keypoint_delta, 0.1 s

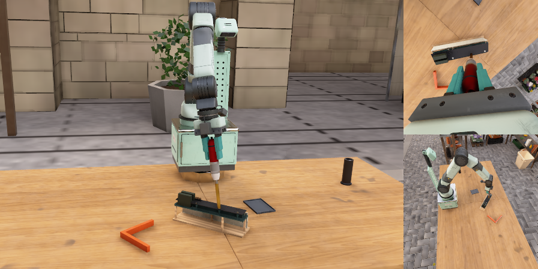R 53 446 1385, 17 98 -14, 90 -21 -39, 30. Camera 693, 1 26 97, 100 -3 0

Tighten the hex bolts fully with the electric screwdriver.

R480509527542488467488497491
